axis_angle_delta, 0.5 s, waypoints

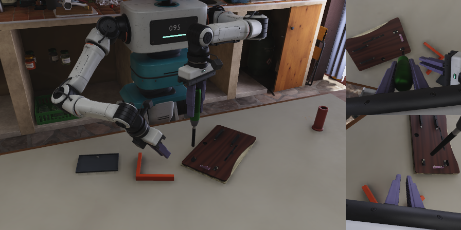R 431 -164 59, -14 55 -82, 91 40 11, 15. L 458 -64 227, 0 0 -100, 34 -94 0, 32. Base. Camera 1269 -531 774, -77 37 -52, 42 91 2

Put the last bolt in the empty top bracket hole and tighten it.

right position: -10.1 -17.0 -1.1; rotation: -0.81 -0.38 0.45 30.2
left position: 0.0 0.0 0.1; rotation: 0.43 -0.90 -0.09 0.1; gripper: 0.0
base: 0.0 0.0 0.0
